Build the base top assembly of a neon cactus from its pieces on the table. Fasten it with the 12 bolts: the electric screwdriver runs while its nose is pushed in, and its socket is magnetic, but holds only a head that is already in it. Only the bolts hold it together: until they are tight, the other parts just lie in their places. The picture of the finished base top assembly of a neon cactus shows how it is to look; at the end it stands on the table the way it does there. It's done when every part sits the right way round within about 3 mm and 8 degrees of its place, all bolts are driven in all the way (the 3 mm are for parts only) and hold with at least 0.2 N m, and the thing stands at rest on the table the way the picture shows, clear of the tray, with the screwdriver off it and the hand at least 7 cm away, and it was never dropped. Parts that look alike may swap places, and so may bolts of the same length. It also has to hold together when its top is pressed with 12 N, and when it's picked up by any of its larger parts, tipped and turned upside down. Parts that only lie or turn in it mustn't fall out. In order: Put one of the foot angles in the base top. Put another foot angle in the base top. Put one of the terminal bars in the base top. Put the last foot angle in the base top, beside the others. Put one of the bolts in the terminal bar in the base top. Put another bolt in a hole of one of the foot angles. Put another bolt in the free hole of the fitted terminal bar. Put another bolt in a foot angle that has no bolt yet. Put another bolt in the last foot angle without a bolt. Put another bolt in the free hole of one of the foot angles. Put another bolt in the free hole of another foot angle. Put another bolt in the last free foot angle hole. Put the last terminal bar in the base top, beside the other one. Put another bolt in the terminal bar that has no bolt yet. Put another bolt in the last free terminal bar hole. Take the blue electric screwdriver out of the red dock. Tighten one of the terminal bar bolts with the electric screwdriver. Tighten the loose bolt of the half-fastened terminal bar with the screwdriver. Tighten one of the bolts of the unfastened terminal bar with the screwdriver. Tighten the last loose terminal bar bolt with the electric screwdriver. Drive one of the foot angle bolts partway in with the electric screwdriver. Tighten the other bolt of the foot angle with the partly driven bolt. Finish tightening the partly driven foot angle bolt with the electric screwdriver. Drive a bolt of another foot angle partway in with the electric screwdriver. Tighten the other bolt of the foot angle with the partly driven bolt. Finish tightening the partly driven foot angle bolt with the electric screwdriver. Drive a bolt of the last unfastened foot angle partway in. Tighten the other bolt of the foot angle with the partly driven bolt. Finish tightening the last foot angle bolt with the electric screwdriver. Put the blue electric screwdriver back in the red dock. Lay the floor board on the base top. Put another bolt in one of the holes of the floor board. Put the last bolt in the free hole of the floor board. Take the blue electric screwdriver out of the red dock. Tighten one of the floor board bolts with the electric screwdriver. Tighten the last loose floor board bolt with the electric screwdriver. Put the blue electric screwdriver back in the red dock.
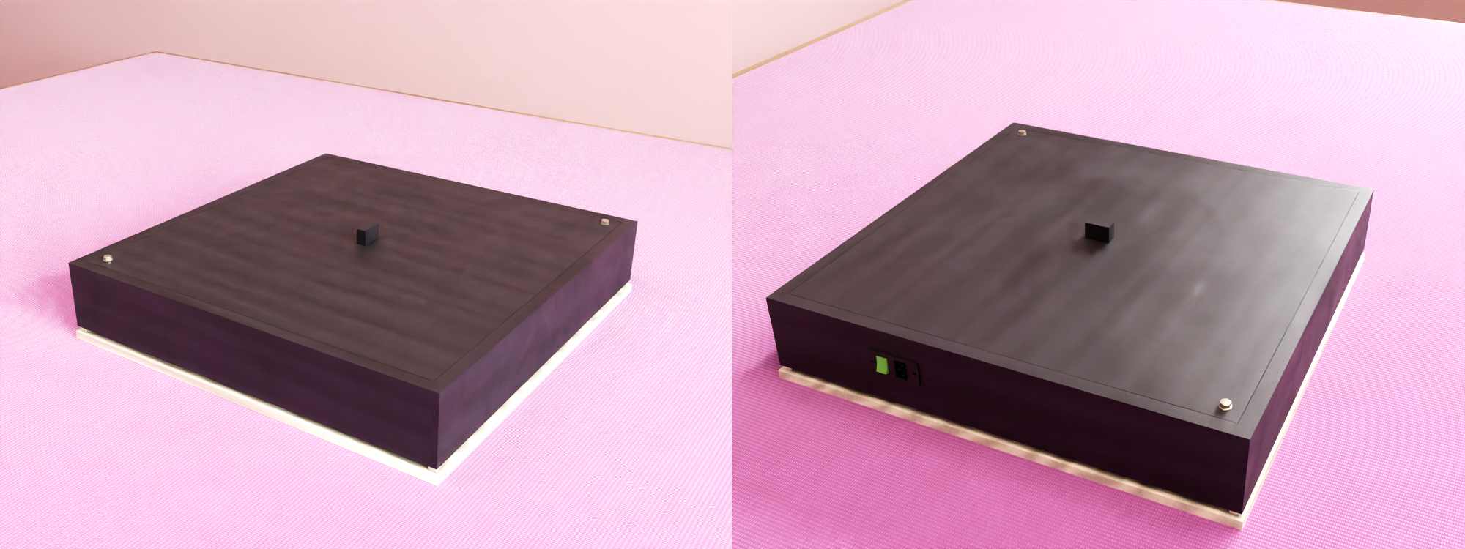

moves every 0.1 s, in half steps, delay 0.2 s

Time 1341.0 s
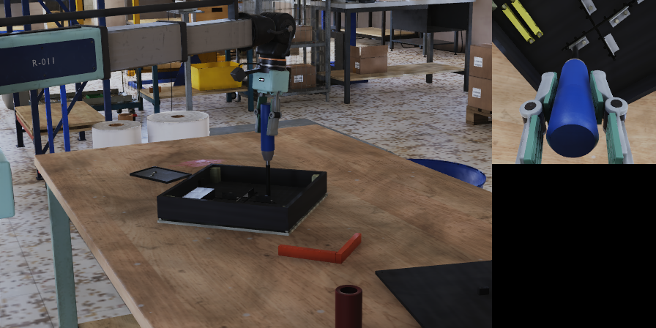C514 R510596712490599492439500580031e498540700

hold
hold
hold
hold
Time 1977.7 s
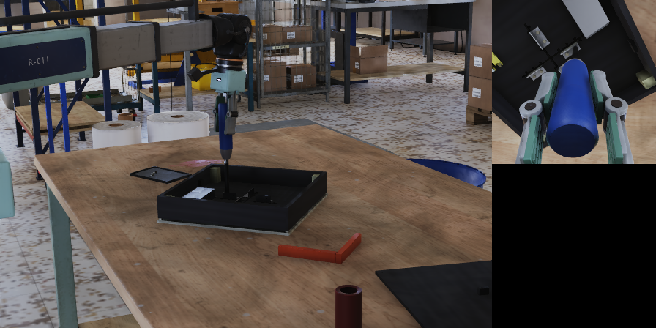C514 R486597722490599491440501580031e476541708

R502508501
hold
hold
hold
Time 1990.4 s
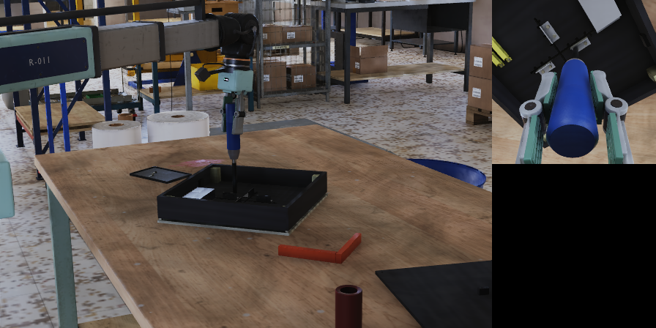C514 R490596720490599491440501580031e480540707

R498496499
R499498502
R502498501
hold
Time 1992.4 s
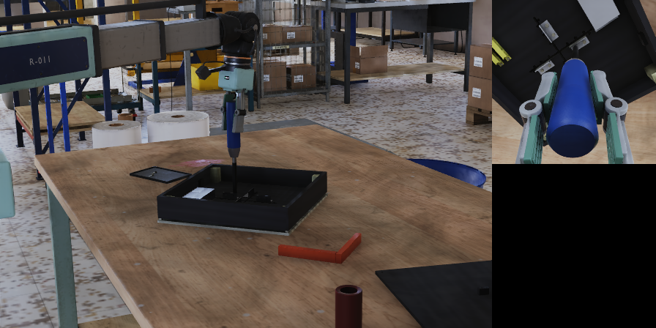C514 R490595720490599491440501580031e480539706

hold
hold
hold
hold
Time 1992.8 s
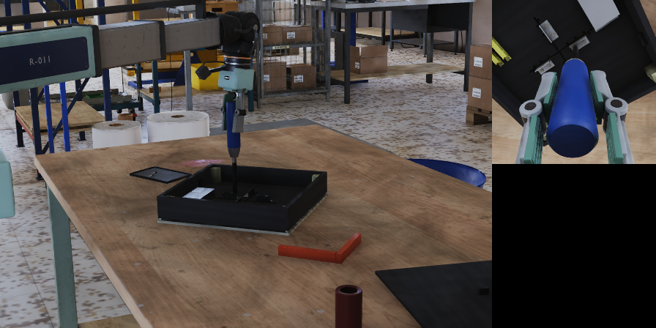C514 R490595720490599491440501580031e480539706

hold
hold
hold
hold
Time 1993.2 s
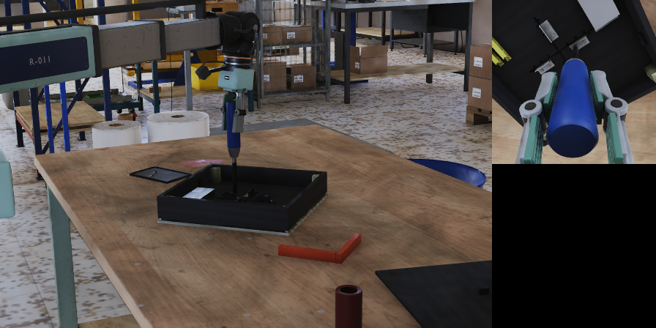C514 R490595720490599491440501580031e480539706

hold
hold
hold
hold
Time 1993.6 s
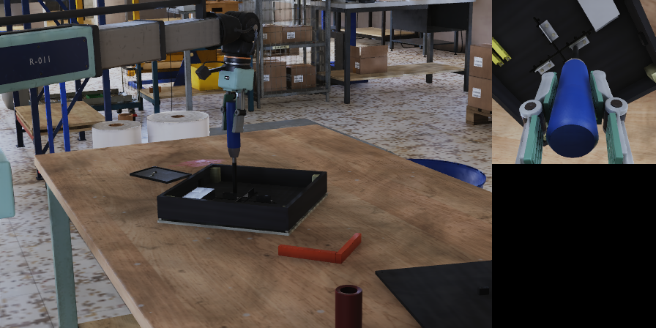C514 R490595720490599491440501580031e480539706

hold
R500498500
hold
hold
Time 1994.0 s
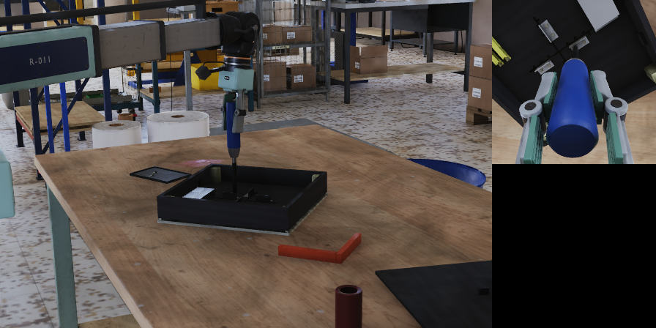C514 R490596720490599492440501580031e480539706

hold
hold
hold
hold
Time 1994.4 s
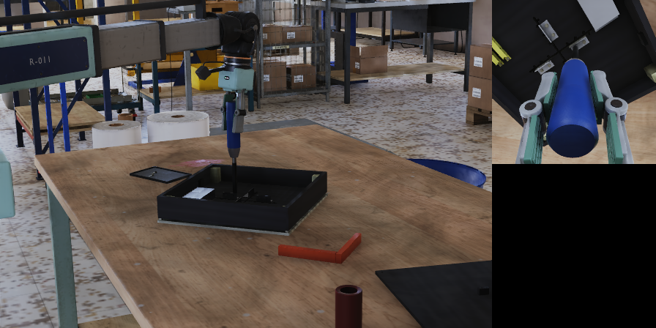C514 R490595720490599491440501580031e480539706

hold
hold
hold
hold
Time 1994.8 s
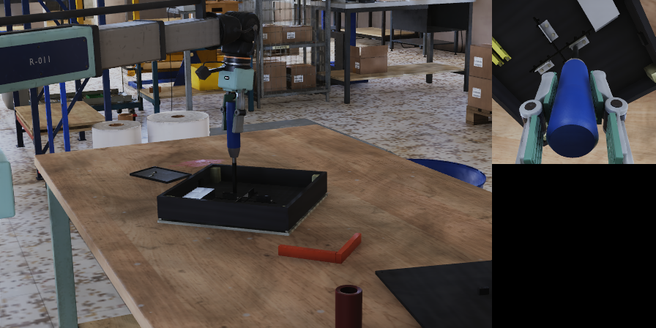C514 R490595720490599491440501580031e480539706

hold
hold
hold
hold
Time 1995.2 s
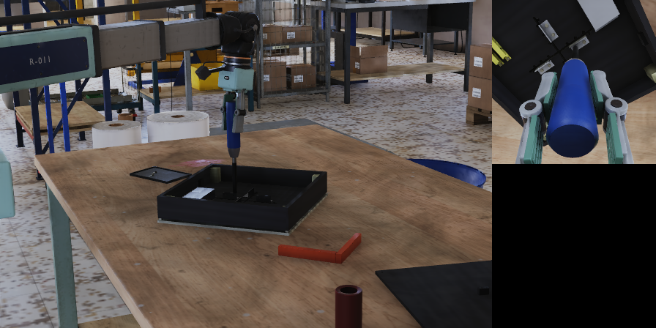C514 R490595720490599492440501580031e480539706

hold
hold
hold
hold
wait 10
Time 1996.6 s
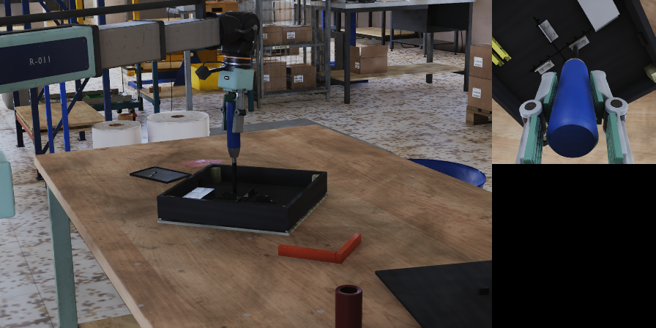C514 R490595720490599492440501580031e480539706

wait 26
R500496500
R500494500
R500492500
R500494500
hold
hold
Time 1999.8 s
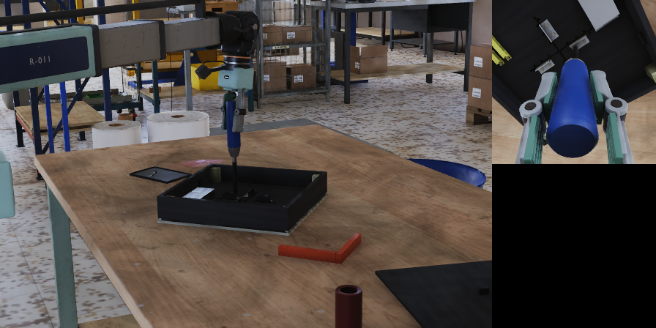C514 R490595720490599491440501580031e480539706

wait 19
R498498499
hold
hold
R498498499
hold
hold
hold
hold
hold
hold
hold
hold
hold
hold
hold
R501498498502500501500
hold
hold
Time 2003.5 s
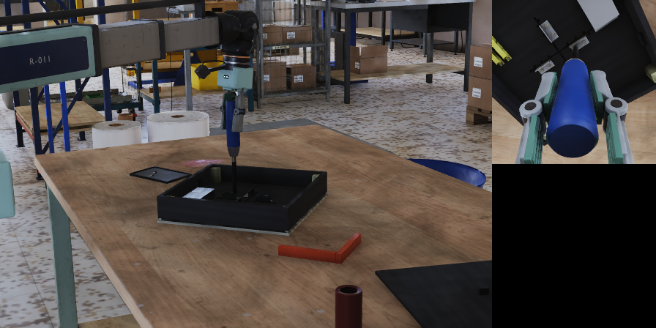C514 R490595720490599491440501580031e480539706

hold
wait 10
R500500500
R500504500
R500508500
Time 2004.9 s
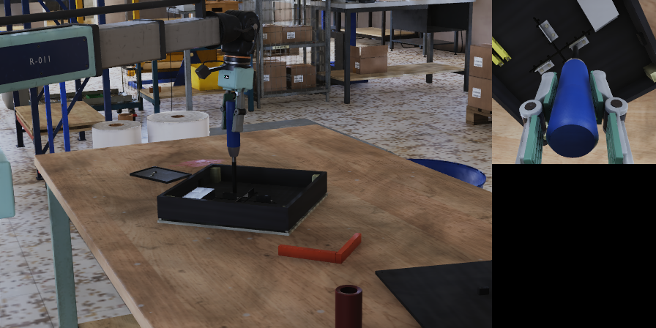C514 R490595720490599492440500580031e480539706

R500510500
R500512500
hold
hold
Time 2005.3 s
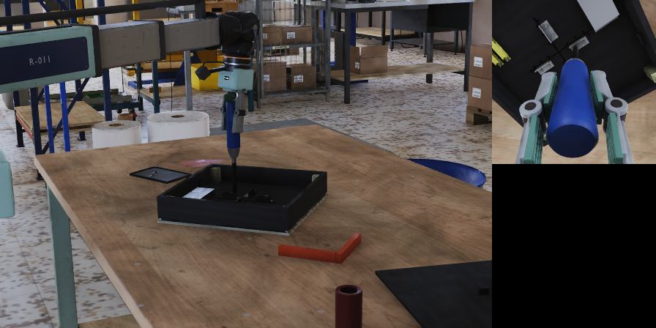C514 R490595720490599492440500580031e480539706

hold
hold
R500506500
R500508500
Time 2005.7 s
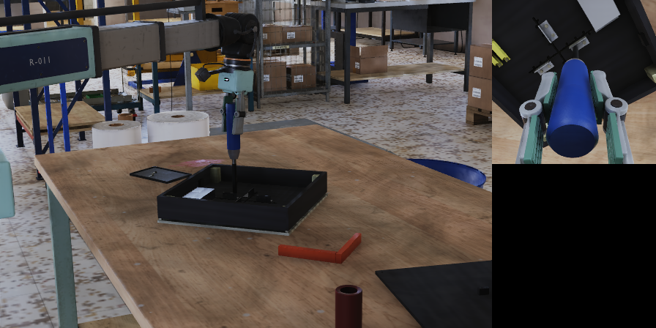C514 R490596720490599492440500580031e480540706

hold
hold
R500508500
hold
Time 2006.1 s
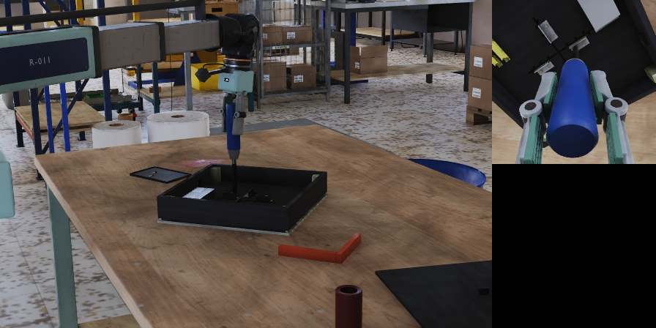C514 R490597720490599492440500580031e480540706

hold
R500508500
hold
R500510500
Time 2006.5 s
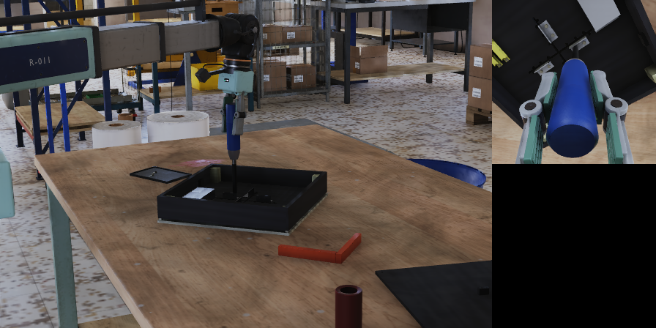C514 R490597720490599492440500580031e480541706

hold
hold
hold
hold
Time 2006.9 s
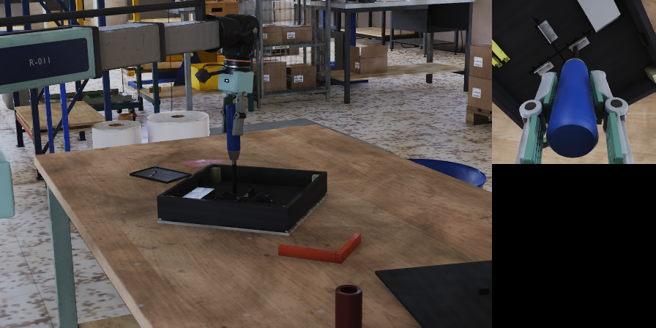C514 R490597720490599492440500580031e480541706

hold
hold
hold
hold
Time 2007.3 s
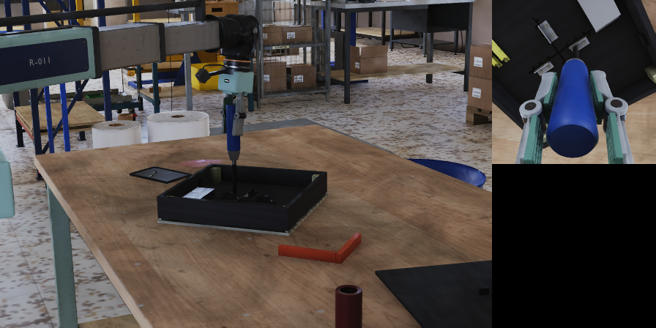C514 R490597720490599492440500580031e480541706

hold
hold
R500508500
R500510500
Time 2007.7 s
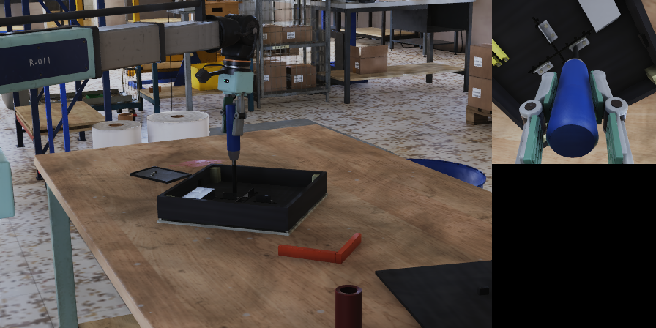C514 R490597720490599492439500579031e480541706

hold
hold
hold
hold
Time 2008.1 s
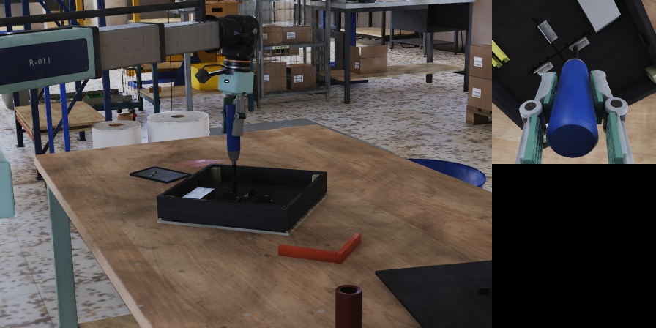C514 R490597720490599492440500580031e480541706

hold
R500510500
hold
hold
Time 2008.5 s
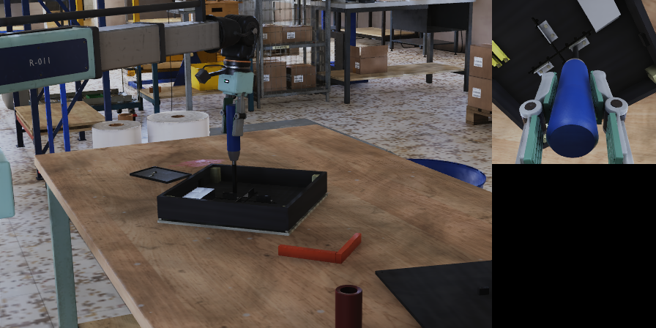C514 R490597720490599492440500580031e480541706

hold
hold
hold
hold
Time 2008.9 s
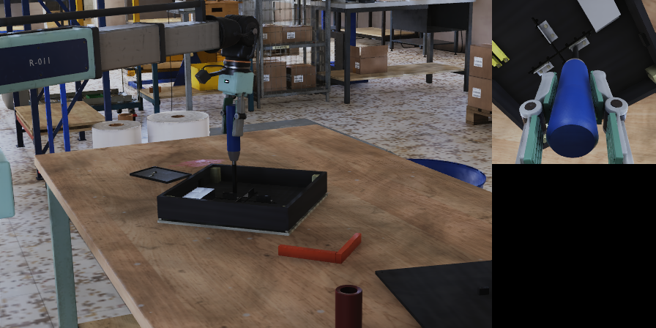C514 R490597720490599492440500580031e480541706

hold
hold
hold
hold
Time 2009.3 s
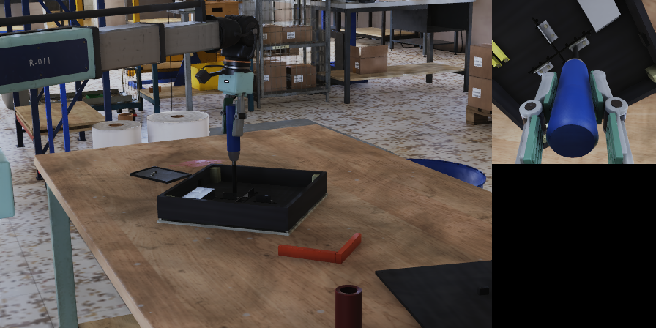C514 R490597720490599492440500580031e480541706

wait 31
R500504500
R500500500
R500494500
R500490500
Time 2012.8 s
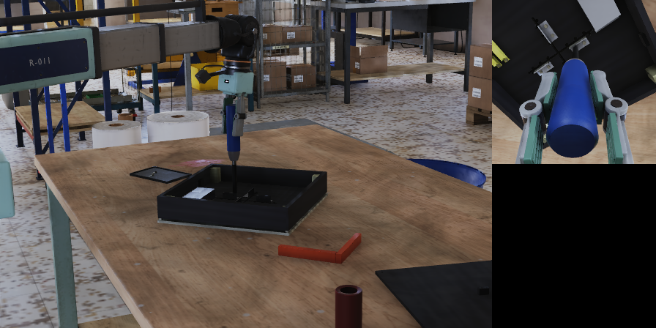C514 R490597720490599492440500580031e480541706

R500486500
R500480500
R500474500
R500472500
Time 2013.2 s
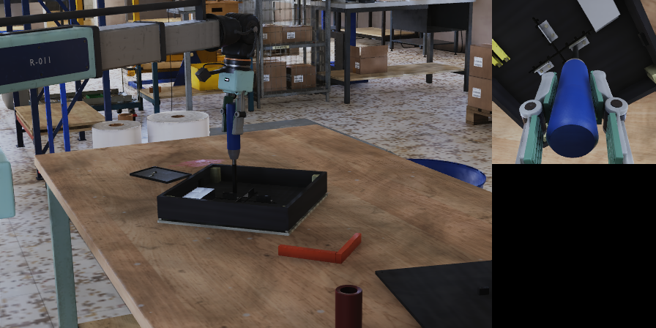C514 R490596720490599492440500580031e480540706

R500472500
R499464497
R500450491
R502434480
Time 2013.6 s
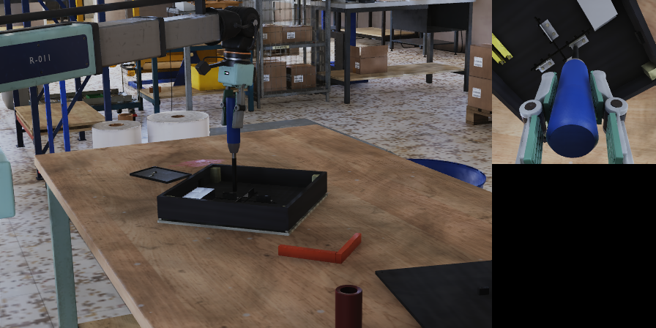C514 R490592720490599492440500580031e480537706

R506420457
R505414434
R505424411
R502438400
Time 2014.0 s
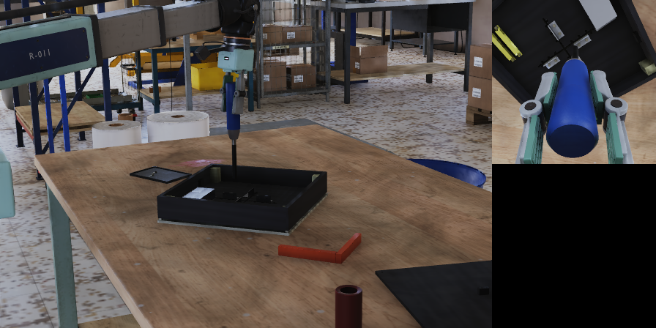C514 R491582716490599492440500580031e480529704

R502458400
R503474410
R504492429
R504504449
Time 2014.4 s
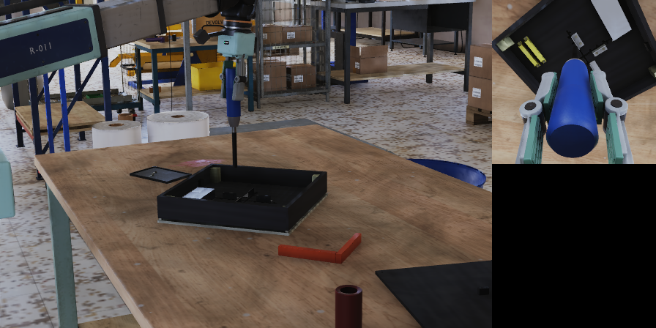C514 R491573702490599493440500580031e480521690

hold
R501504487
hold
R499500497
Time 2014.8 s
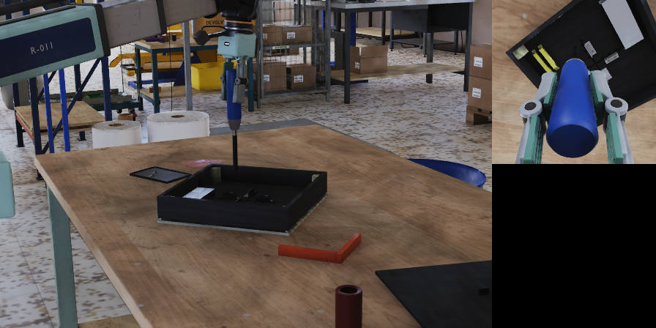C514 R491573694490599492440500580031e480520682

hold
hold
R500498500
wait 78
R500496500
R501490498
R501484494
R504480484
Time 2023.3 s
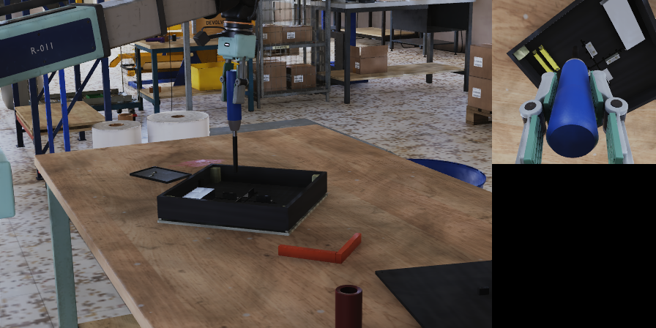C514 R492574693490599492440500580031e480521681

R507480467
R513482448
R519482426
R526482402
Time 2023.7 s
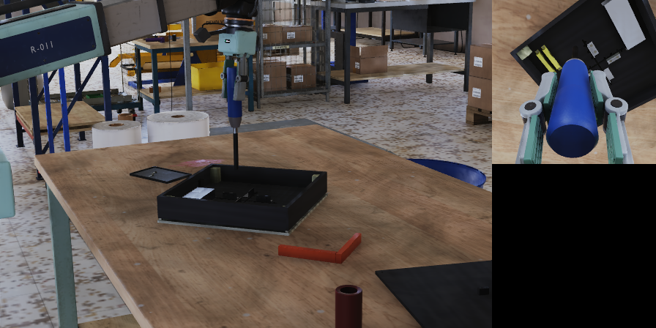C514 R492571692490599492440500580031e480519680

R532480383
R532482371
R532484366
R530488365
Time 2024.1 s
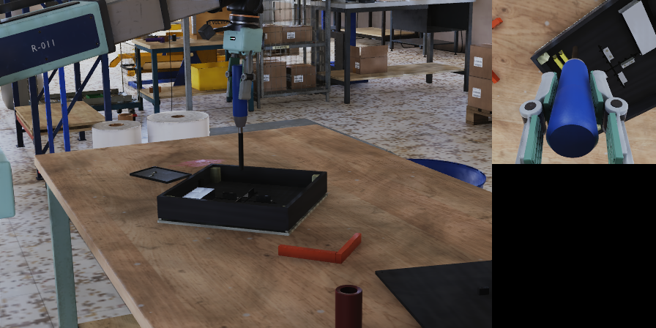C514 R496569679490599493440500580031e482517668

R531492364
R532492362
R533492360
R533492360
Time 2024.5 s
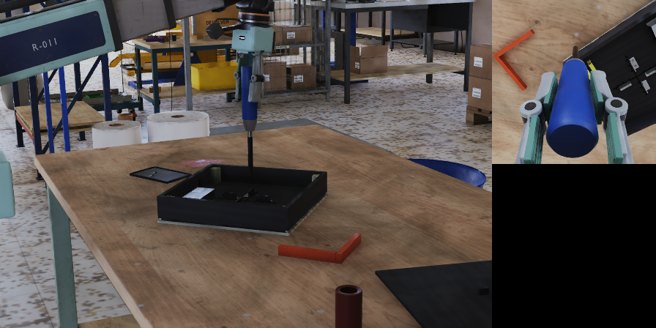C514 R500567658490599493440500580031e486515650

R532494362
R534494363
R531494364
R531492364
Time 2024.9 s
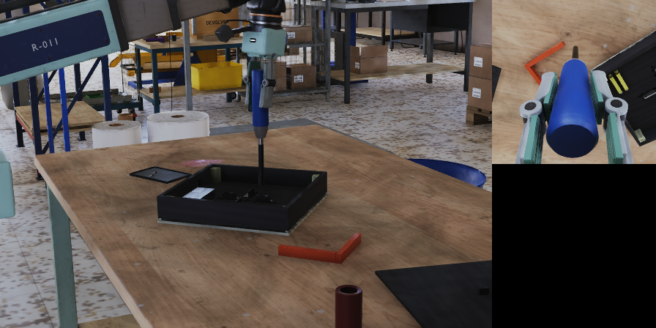C514 R506566637490599493440500580031e489515631

R530492361
R532492362
R533494360
R534496363
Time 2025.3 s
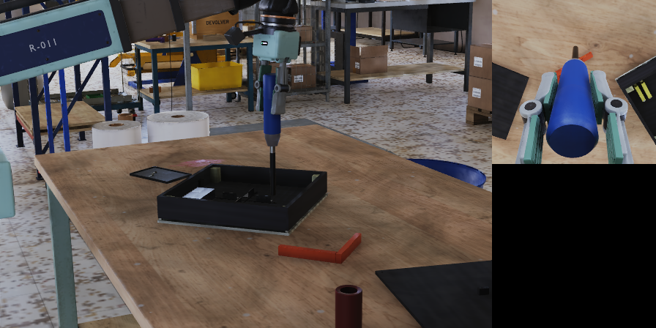C514 R510566619490599493440500580031e493514613

R534498363
R535500366
R537500365
R537498365
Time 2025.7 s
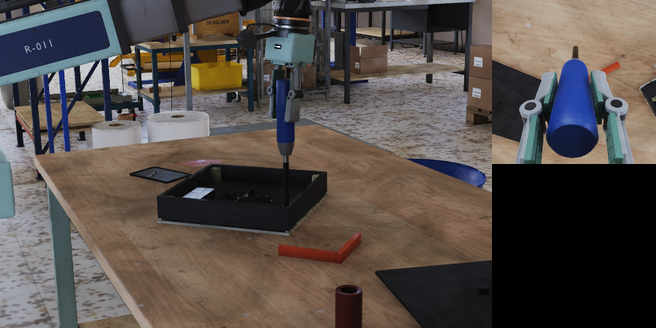C514 R515565597490599493440500580031e497514596

R537498365
R534498363
R532500362
R532502362
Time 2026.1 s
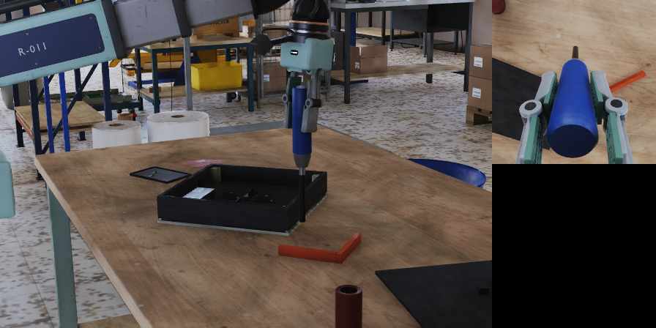C514 R522565574490599493439500580031e503514578

R532504362
R534506363
R533506365
R532508375
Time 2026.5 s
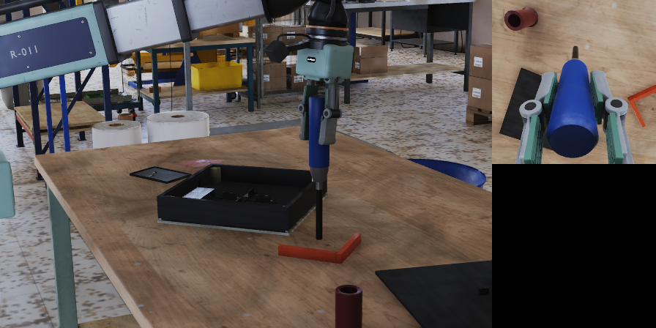C514 R527566553490599493440500580031e508514561

R527508391
R521508415
R516508440
R510508462
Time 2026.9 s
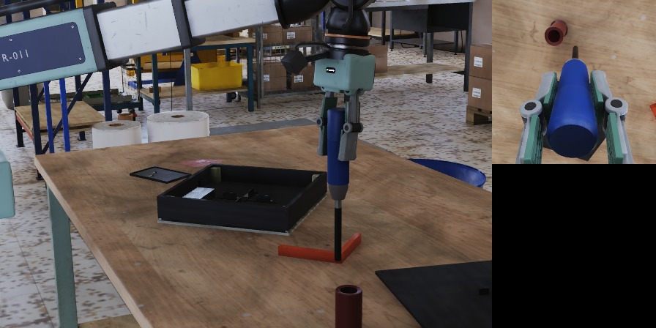C514 R531567536491599493440500580031e513515544

R507508476
R502508488
R503506495
R501504498
